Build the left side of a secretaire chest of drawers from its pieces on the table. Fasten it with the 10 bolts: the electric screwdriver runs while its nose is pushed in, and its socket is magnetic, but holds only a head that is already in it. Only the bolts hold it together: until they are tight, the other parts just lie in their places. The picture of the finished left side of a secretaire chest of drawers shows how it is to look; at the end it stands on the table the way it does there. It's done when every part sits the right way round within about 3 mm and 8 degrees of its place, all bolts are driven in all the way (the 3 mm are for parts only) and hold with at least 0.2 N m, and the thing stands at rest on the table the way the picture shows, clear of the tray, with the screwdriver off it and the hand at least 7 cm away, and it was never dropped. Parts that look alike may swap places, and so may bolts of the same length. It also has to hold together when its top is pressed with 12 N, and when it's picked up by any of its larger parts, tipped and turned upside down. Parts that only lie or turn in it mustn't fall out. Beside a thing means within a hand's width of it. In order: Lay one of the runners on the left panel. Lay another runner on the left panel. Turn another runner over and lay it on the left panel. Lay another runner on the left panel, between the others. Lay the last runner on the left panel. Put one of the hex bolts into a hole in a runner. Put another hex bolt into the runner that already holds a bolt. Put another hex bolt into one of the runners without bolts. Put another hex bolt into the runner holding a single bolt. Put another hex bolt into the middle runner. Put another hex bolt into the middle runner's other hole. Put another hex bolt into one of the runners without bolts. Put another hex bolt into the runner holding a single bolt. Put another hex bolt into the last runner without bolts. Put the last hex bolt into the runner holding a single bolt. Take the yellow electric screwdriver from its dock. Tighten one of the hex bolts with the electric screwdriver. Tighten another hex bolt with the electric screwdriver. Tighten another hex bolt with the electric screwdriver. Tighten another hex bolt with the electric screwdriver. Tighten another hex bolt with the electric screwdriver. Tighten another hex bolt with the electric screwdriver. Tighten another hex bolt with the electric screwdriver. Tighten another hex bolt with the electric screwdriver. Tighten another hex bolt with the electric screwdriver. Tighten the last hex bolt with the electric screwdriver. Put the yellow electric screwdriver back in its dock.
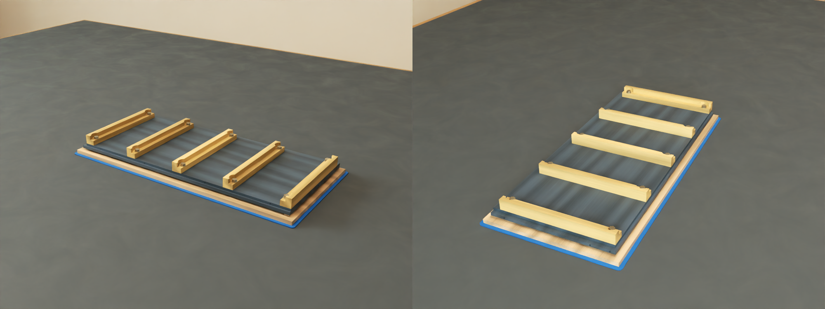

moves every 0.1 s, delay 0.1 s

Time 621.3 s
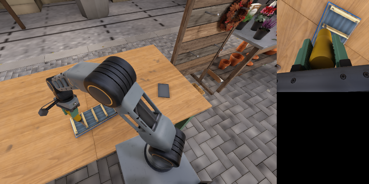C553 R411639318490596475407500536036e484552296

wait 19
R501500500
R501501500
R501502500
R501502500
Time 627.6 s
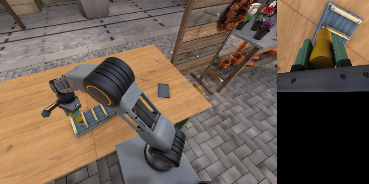C553 R411643318490596475407500536036e483553297

hold
hold
hold
hold
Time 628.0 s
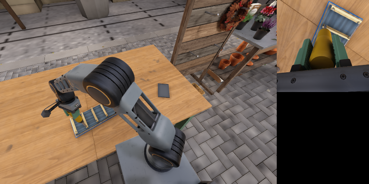C553 R411643318490596475406500535036e482554297

hold
hold
hold
hold
hold
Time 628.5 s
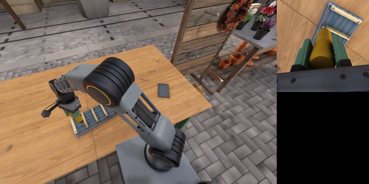C553 R411643318490596475407500536036e483553297

hold
R500499500
R500495500
R504489503
R509483506
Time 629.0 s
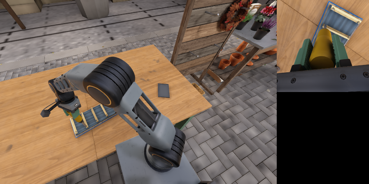C553 R412642318490596475407500536036e483553297

R520484514
R528492520
R530500521
R526502518
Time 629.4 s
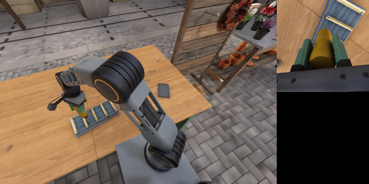C553 R421637324490596475407500536036e489550297

R516504510
R507503504
R502502501
hold
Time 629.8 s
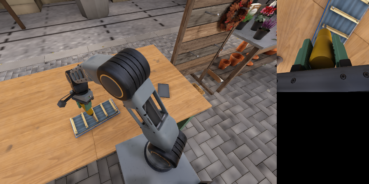C553 R426639328490596475407500536036e492548299

hold
hold
hold
hold
hold
hold
hold
hold
R501499500
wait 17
R501499500
R501500500
R501501500
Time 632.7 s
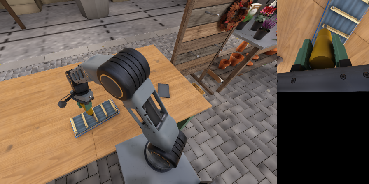C553 R427640328490596475407500536036e492548299

R500502500
R500502500
R500503500
R500504500
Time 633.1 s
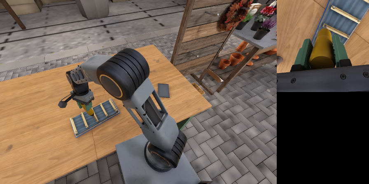C553 R427640328491597476407500536036e491549299

R500504500
R500505500
R500504500500501500490
R500503500500501500490
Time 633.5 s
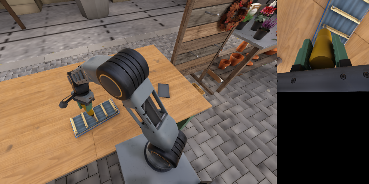C553 R427641328490596475407500536036e491549300

R500503500500500500490
R500503500500500500490
R500503500
hold
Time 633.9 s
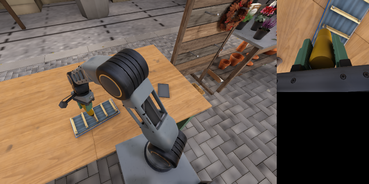C553 R426642328490596475407500537036e491549300

hold
R500503500
hold
hold
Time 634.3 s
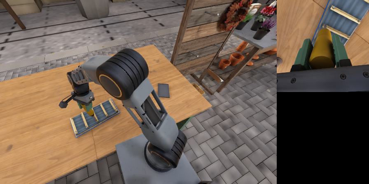C553 R426642328490596475407500537036e491549300

hold
R500503500
R500504500
hold
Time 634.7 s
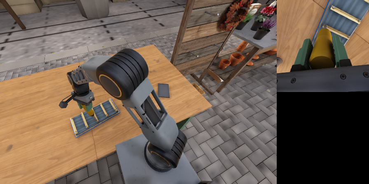C553 R426642328490596475407500537036e491549300

hold
hold
hold
hold
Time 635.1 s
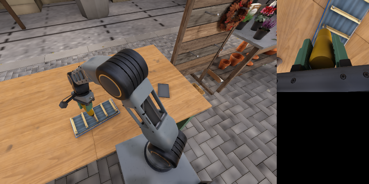C553 R426642328490596475407500537036e491549300

hold
hold
hold
hold
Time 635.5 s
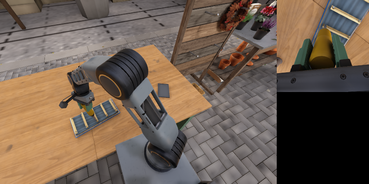C553 R426642328490596475407500537036e491549300

R500504500
hold
hold
hold
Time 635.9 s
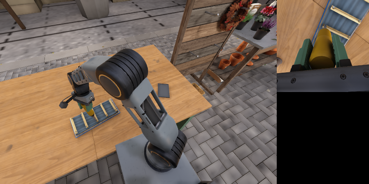C553 R426642328490596475407500537036e490549300

hold
R500504500
hold
hold
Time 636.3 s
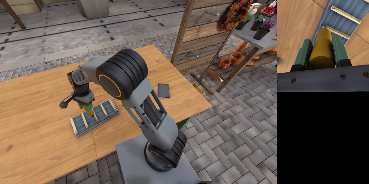C553 R426643328490596475407500537036e490550300

hold
hold
hold
hold
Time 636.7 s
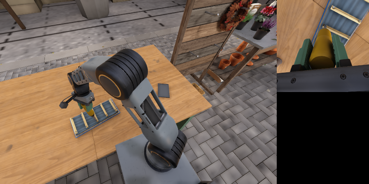C553 R426643328490596475407500537036e490550300

hold
hold
hold
hold
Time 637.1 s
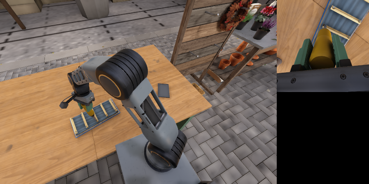C553 R426643328490596475407500536036e490550300

R500503500
hold
hold
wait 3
R501500500
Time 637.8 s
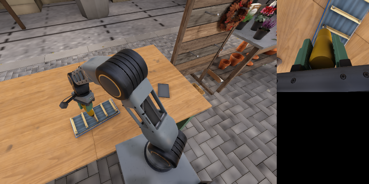C553 R426643328490596475407500537036e490550300

R501496500
R504491501
R508484504
R517482511
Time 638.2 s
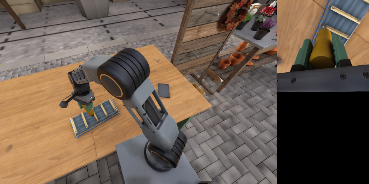C553 R428640329489596475407499537036e492549300

R527490519
R530497522
R528501519
R519504511
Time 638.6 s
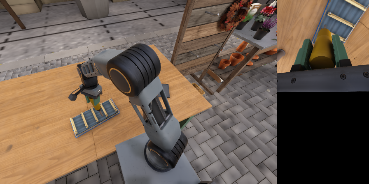C553 R438637336490596475407500537036e497546300

R509505505
R503503501
hold
hold
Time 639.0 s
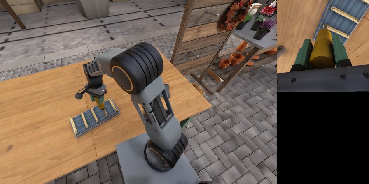C553 R442639338490596475407500537036e499546301

R500499501
hold
R500499500
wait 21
R500500501
R500501501
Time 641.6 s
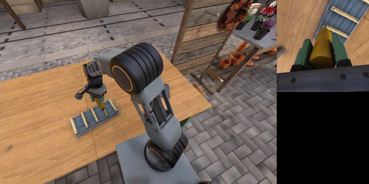C553 R442639338490596475407500537036e499546301

R500501501
R501501500
R501501500
R500502500
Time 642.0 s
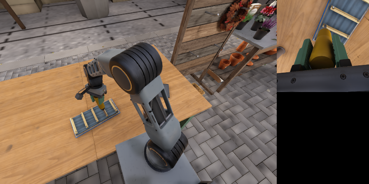C553 R442640338490596475407500537036e499546302

R500503500
R500504500
R500503500
R500504500
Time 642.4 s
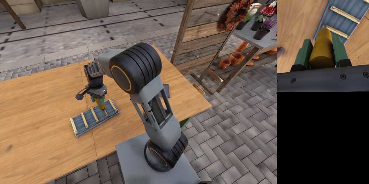C553 R442641339490596475407500537036e498547302

R500504500
hold
hold
hold
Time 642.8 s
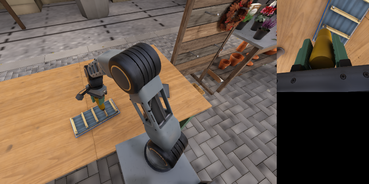C553 R442641339490596475407500537036e498547303

hold
R500503500
hold
hold
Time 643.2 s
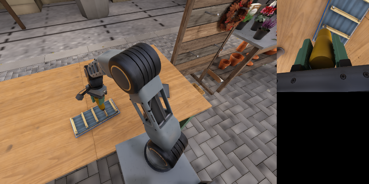C553 R442642339490596475407500537036e498547303

hold
hold
R500503500
R500504500
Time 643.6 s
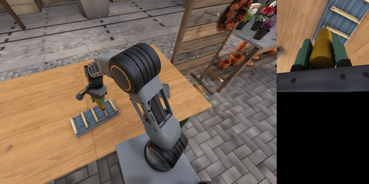C553 R442642339490596475407500537036e498547303

hold
hold
hold
hold
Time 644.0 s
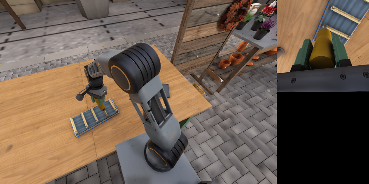C553 R442642339490596475407500537036e498547303

hold
R500503500
hold
hold
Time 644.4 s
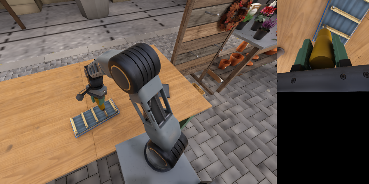C553 R442642339490596475407500537036e498547303

R501504500
hold
hold
R500503500
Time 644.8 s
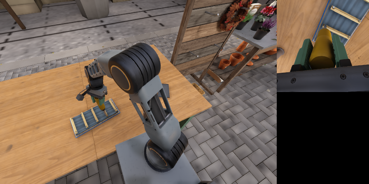C553 R442642339490596475407500537036e498547303

hold
hold
hold
R500504500
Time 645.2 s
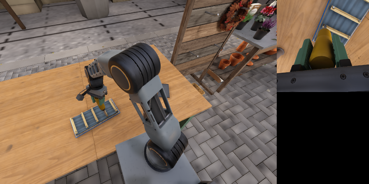C553 R442642339490596475407500537036e498547303

hold
hold
hold
hold
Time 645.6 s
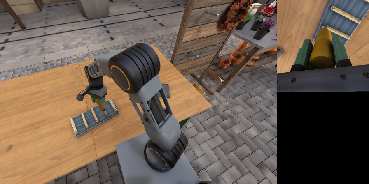C553 R442643339490596475407500537036e497547303

hold
hold
hold
hold
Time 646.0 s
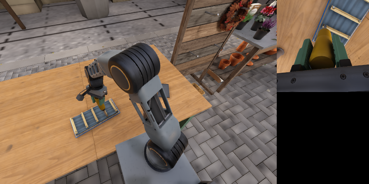C553 R442643339490596475407500537036e497547303

hold
hold
hold
hold
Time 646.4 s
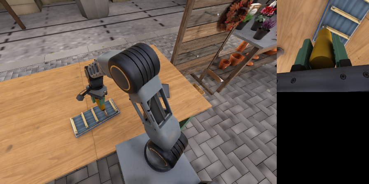C553 R442643339490596475407500537036e497547303

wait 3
R500500500
R500496500
R502491502
R507485505
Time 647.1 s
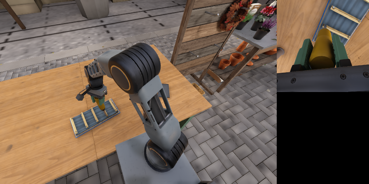C553 R442642339490596475407500537036e498547303

R516482510
R527490517
R532498520500499499500
R530502518
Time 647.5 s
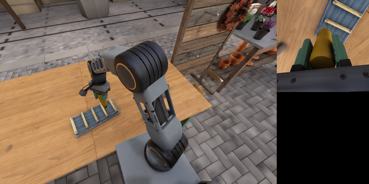C553 R448637343490596475407500537036e502545302

R521503512
R509504506
R502503503
hold
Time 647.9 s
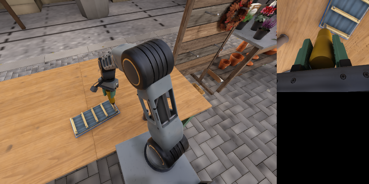C553 R457639348491596475407500536036e505545304

R500499500
hold
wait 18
R500499500
R499500500
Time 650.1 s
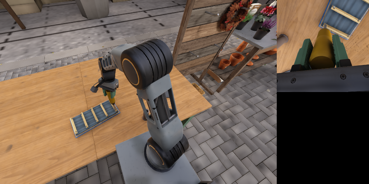C553 R457639349491596475407501536036e505545304

R498501500
R499501500
R500501500
R501501500
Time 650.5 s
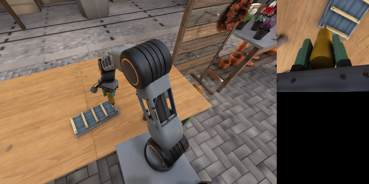C553 R457640348491596475407501536036e504545305

R500502500
R500503500
R500504500
R500504500
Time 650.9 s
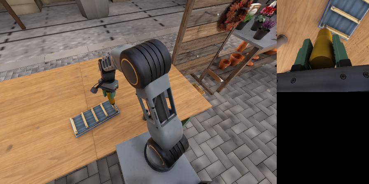C553 R456641349491597475407501536036e504546305

hold
R500503500
R500503500
hold
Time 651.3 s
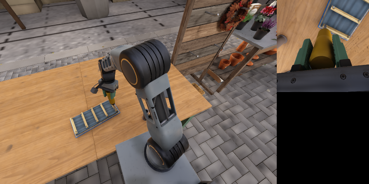C553 R456641349491596475407501536036e504546305

hold
hold
hold
R500503500
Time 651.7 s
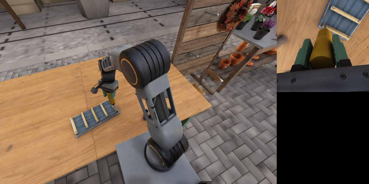C553 R456642349491596475407501536036e503546306

hold
R500503500
hold
R500503500
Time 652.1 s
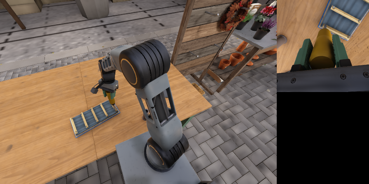C553 R456642349491596475407501536036e503546306

hold
R500503500
hold
hold
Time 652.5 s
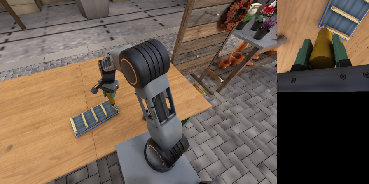C553 R456642349491596475407501536036e503546306

hold
R500503500
hold
hold
